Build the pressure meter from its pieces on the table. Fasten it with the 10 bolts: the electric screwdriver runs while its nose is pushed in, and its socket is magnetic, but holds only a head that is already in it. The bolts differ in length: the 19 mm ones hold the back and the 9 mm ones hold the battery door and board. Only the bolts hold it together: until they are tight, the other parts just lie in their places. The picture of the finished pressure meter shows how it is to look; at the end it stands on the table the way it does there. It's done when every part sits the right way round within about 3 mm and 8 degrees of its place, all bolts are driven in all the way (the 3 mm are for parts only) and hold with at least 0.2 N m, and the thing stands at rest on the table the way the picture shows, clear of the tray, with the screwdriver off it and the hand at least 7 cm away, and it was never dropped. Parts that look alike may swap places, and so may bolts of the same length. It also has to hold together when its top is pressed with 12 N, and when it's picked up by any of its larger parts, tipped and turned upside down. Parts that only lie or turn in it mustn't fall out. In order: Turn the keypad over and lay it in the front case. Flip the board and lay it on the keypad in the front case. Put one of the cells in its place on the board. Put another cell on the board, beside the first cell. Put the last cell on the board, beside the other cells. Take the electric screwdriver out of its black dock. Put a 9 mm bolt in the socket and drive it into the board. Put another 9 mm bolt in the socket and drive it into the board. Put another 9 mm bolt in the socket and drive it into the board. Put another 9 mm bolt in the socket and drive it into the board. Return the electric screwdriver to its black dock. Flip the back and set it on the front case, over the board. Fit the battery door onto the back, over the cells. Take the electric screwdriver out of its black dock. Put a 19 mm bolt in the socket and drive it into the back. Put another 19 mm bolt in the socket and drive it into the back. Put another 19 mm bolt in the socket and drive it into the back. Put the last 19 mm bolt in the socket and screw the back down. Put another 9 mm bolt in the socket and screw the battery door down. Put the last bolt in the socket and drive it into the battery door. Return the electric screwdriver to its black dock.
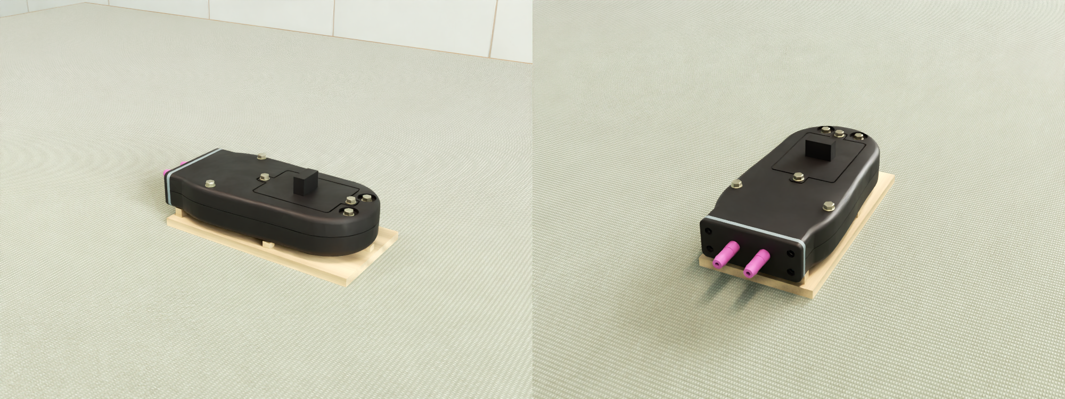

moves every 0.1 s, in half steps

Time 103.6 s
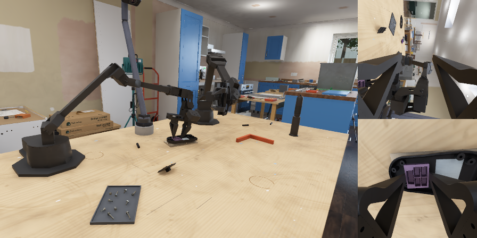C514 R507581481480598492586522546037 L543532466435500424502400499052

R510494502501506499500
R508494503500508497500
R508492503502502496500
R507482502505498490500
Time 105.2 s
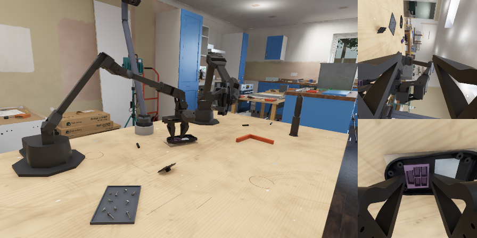C514 R507583481497600501589502545037 L543532466435500424502400499052

R502506493499504499500
R500508494
R500508494500500500500
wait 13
R502504496
R504488499500500497500
R505474503503500495514
R505472503503500495505
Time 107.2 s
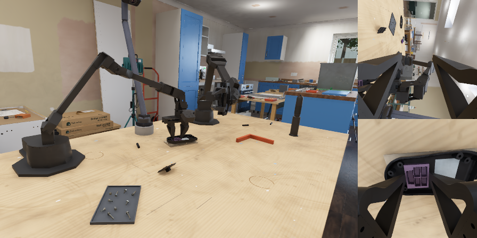C514 R507583481497600501589502545038 L543532466435500424502400499052

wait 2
R508468503
R510452505505500490500
R512436508506500489500
R512424508
R512412508
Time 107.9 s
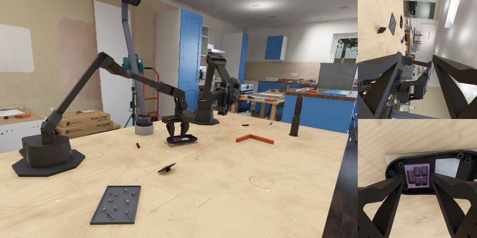C514 R507582481497600501589502545042 L543532466435500424502400499052

R512404508
R511408506
R510430505505500490500
R508452503505500493500 L501482501496500501500
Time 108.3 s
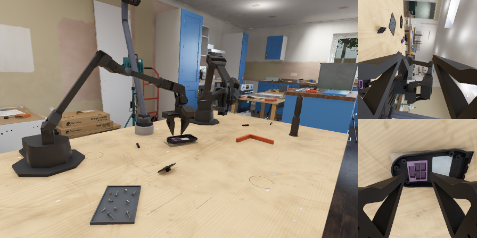C514 R507576481497600501589502545042 L543532466435500424502400499052

R508462503
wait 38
L501482499
hold
hold
hold
hold
hold
hold
hold
hold
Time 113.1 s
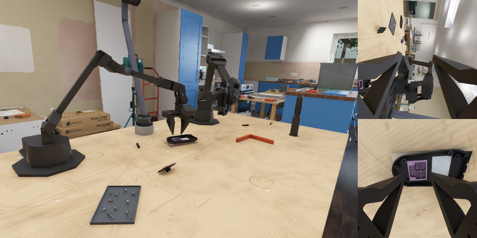C514 R507576481497600502589502545042 L543532466435500424502400499052

hold
R508464503
R508450503503500492500
R511430501505500490522
R515410492506500489500
R521394479506502486500
R528386453506504486500
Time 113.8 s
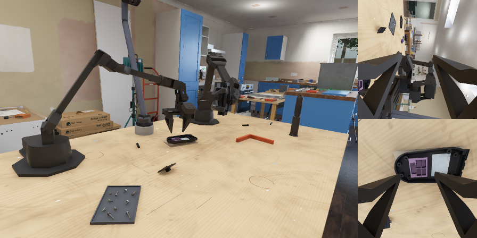C514 R507572480496600501589503545063 L543532466435500424502400499052

R534390430506508486500
R535404401506512486500
R537420379505514485500
R532432367504514486500
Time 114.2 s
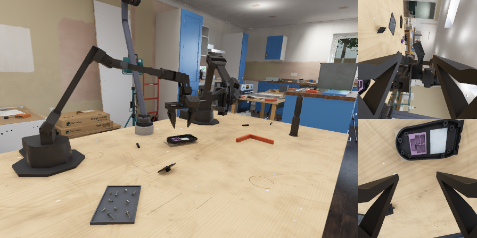C514 R512563467499600503591500541064 L543532466435500424502400499052

R526442361502516487500
R519444359502516487500
R515444358502516487500
R509442357501516486500
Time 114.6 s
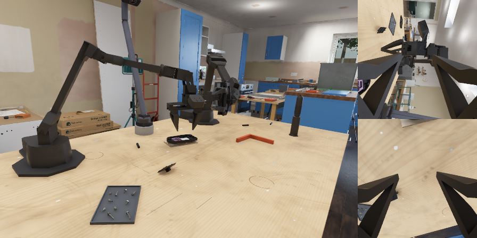C514 R515561447500600503594499533064 L543532466435500424502400499052

R502442358501516486500
R495442359501516486500
R488442361498514486500
R482444363498516486500
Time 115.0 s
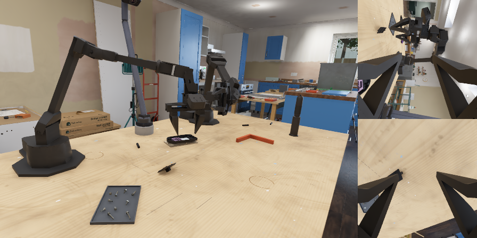C514 R515558425503600503597497526064 L543532466435500424502400499052

R476446366498516486500
R471448368498516486500
R463448369496516487500
R456450373496516487500
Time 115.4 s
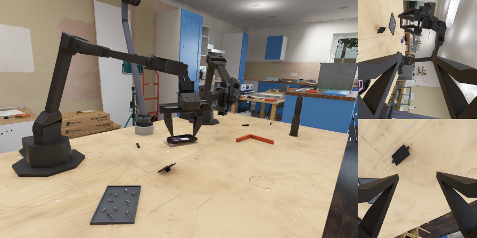C514 R511555405505600502598494518064 L543532466435500424502400499052

R450452375495516488500
R445454378495516488500
R442454381495516488500
R436454386492514488500
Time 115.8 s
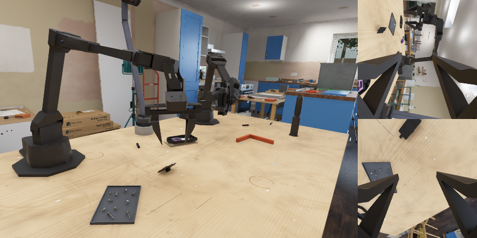C514 R503553387507600500599493510064 L543532466435500424502400499052

R431456390492514488500
R425456395492516488500
R421458396492516491500
R415462399492516491500
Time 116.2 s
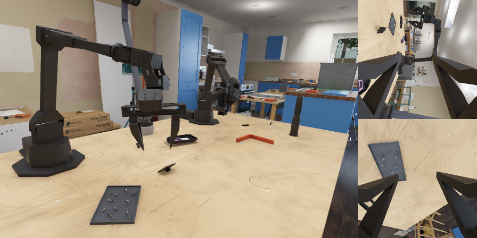C514 R492551370509600498600491503064 L543532466435500424502400499052

R411468400493516493500
R402472402492518494500
R395476406493518495500
R387480413493518495500
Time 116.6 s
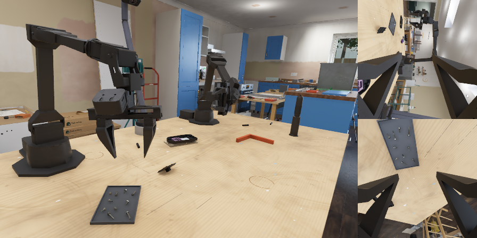C514 R478551355508600496599491494064 L543532466435500424502400499052

R383482417495518497500
R380484425493520498500
R376486431493520498500
R375488438493520498500
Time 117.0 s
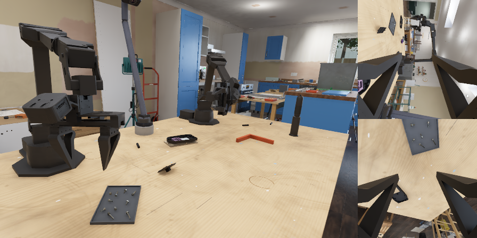C514 R463552345507600495599493486064 L543532466435500424502400499052

R371488443493518498500
R370488453494518500500
R368488460494518500500
R370490469494520500500
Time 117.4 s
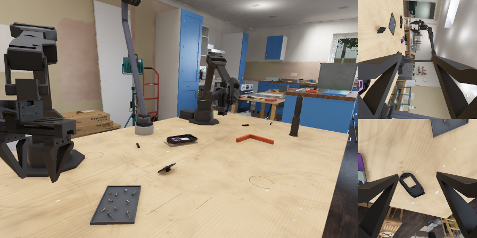C514 R441554336504600495597495476064 L543532466435500424502400499052

R370490474494520500500
R369492483494520500500
R369492491494518500500
R371494500494518500500
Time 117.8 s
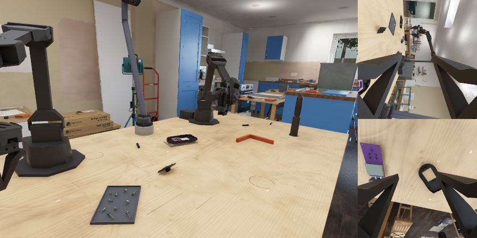C514 R421557332503600496594496467064 L543532466435500424502400499052

R374494506494518500500
R377494513496518501500
R381496520496518501500
R394500522494518503500
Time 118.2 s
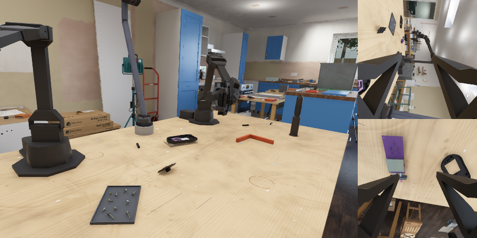C514 R403559334502600497591497458064 L543532466435500424502400499052

R407508522494516503500
R430522517496512501500
R451534514500508500500
R471534510
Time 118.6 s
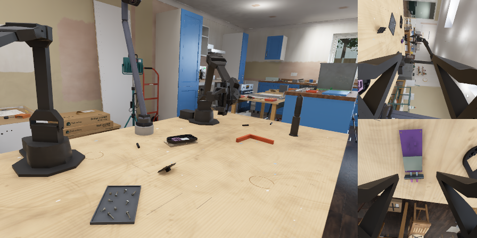C514 R390563337501600497588498452064 L543532466435500424502400499052

R486532505
R494518500
R499500496497500500500
R502492496
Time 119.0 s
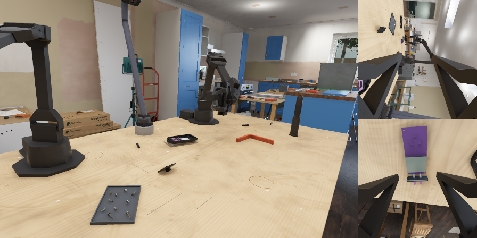C514 R389566338501600497587498451064 L543532466435500424502400499052

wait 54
R500490494494500500500
hold
hold
hold
R500490497
hold
hold
hold
hold
hold
hold
hold
hold
hold
hold
hold
hold
hold
hold
hold
hold
hold
hold
hold
hold
hold
hold
hold
hold
hold
hold
hold
hold
hold
hold
hold
hold
hold
hold
hold
hold
hold
hold
hold
hold
hold
hold
hold
hold
hold
hold
hold
hold
hold
hold
hold
hold
hold
R500496497497500500500
R500504500500500500500
R501518501
R500532506501502499500
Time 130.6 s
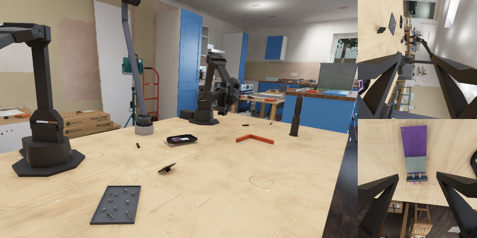C514 R389567337501600497587498451064 L543532466435500424502400499052

R501546507
R500554508501504499500
R500556508
R498556507
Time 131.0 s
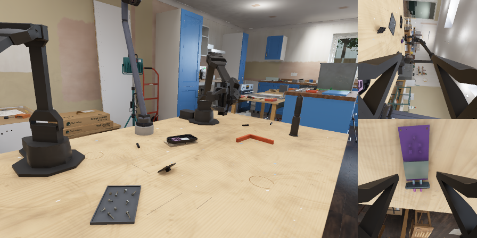C514 R389575339501600498587498450064 L543532466435500424502400499052

R500550506
R498540504
R497530503
R499520501
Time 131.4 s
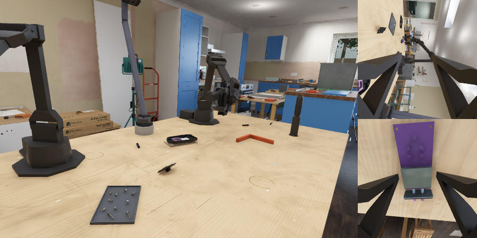C514 R389581339501600498586498450064 L543532466435500424502400499052

R499512501500502500500
hold
R500500497
R499492493497500500500
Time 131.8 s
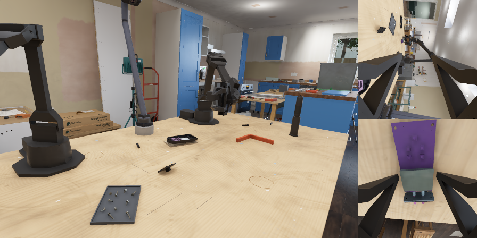C514 R389583340501600498586498449064 L543532466435500424502400499052

R499488490494500500460
R499488490494500500460
R499488490494500500460
R499488490494500500460
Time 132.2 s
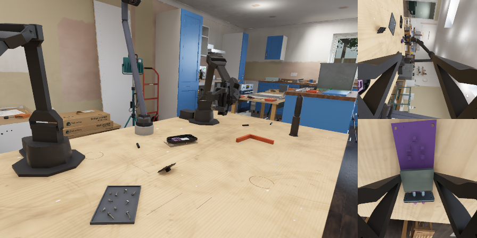C514 R389583340502600498586498449051 L543532466435500424502400499052

R499488490494500500490
R499488490494500500490
R499488490494500500490
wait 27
R498488491496500501500
hold
hold
hold
hold
hold
hold
hold
hold
R499484490
R499472487493500501500
R499458484490500501500
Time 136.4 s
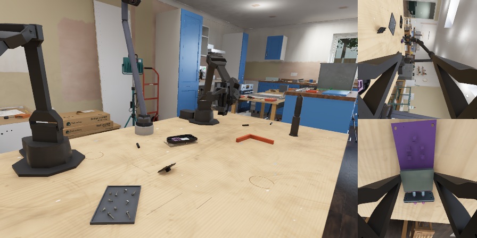C514 R389583340502600499586498449051 L543532466435500424502400499052

R501442483
R507426481489500499500
R515416481489502497500
R534412481491504492500
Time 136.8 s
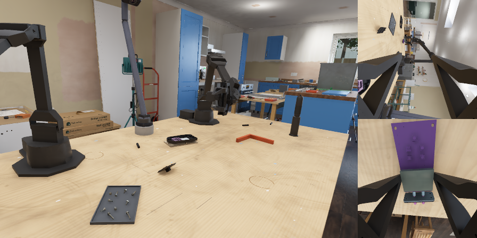C514 R390577339503600498586497449051 L543532466435500424502400499052

R559414482489508485500
R589422482490512480500
R616436485492514473500
R634450488496518469500
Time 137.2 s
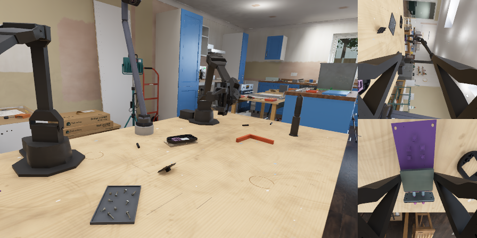C514 R400569338511599497582489444051 L543532466435500424502400499052

R646464493501520465500
R653472500506520465500
R654476507509520465500
R654474516512520465500
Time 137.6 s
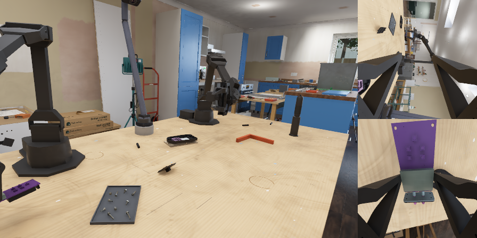C514 R422566339529596499572478434051 L543532466435500424502400499052

R653470521515518465500
R653464527518518466500
R652462535520518466500
R648460545522518467500
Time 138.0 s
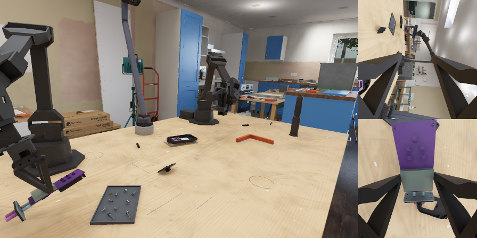C514 R445563344545589505560474424051 L543532466435500424502400499052

R643456552524518467500
R640454557529516469500
R635450564530516471500
R631448571534514472500
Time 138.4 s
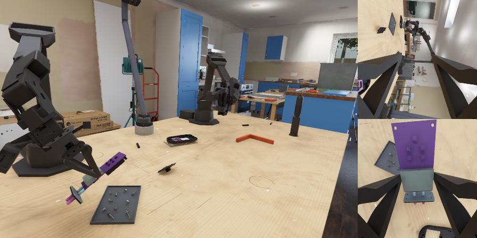C514 R463559352557581513550478416051 L543532466435500424502400499052

R625444576535514474500
R620444580538512474500
R616442584541512477500
R613442590545510478500
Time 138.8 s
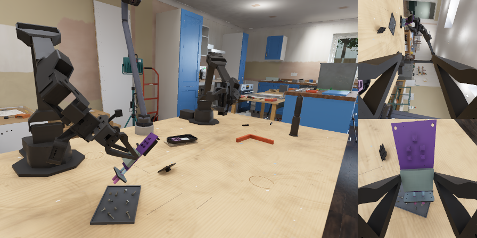C514 R483552367569568525540493409051 L543532466435500424502400499052

R609444595548510481500
R606448604552508483500
R600452609556508488500
R596454613560506492500
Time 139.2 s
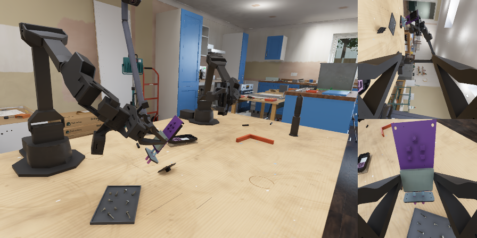C514 R498546382575554538535516408051 L543532466435500424502400499052

R590456616563506495500
R585456620562504498500
R580456622562504501500
R574456625564502502500
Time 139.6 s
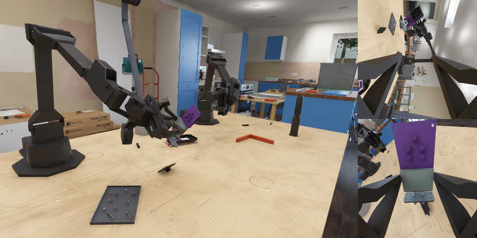C514 R509542398576540551533543416051 L543532466435500424502400499052

R567456626565502506500
R562456627565500509500
R555456628564500512500
R549456627564498515500
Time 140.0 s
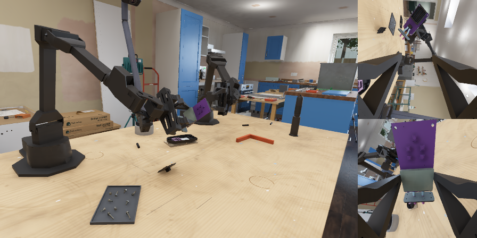C514 R519538418575525561528572436051 L543532466435500424502400499052

R543456626566498516500
R537458625565496519500
R531462625565496522500
R524464620561494523500
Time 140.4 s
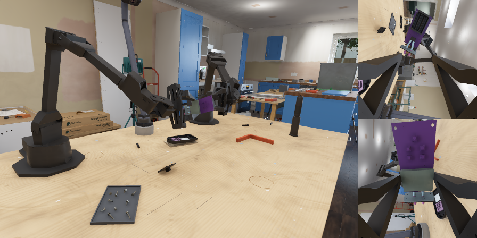C514 R525533439572510569517594469051 L543532466435500424502400499052

R519468612557494522500
R515470594549494518500
R510474571537496515500
R507476550526498509500
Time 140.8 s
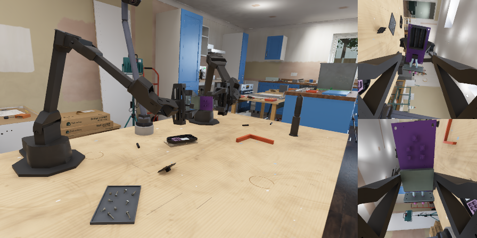C514 R527532455569500573504600496051 L543532466435500424502400499052

R505476530
R505476514
R501474504504500496500
R499470501
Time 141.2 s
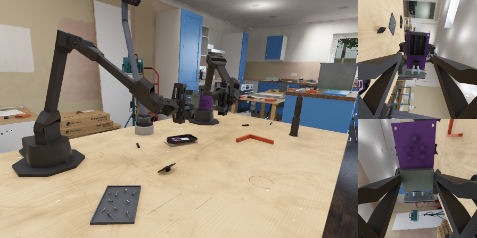C514 R527531458568498573502600502051 L543532466435500424502400499052

hold
hold
hold
hold
R497470500
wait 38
L497484497
L493484490
L487486482494498500500
L480486475
